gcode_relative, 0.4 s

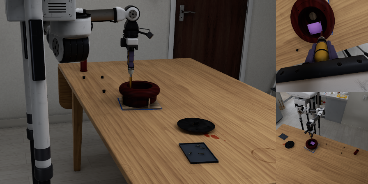R 564 331 961, 0 1 -100, -18 -98 -1, 29. Base. Camera 17 -1279 1347, 33 90 -29, 94 -33 3

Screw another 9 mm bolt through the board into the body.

G91 G1 X0.3 Y0.2 Z-3.2 A0.0 B0.0 C0.0 S16.9
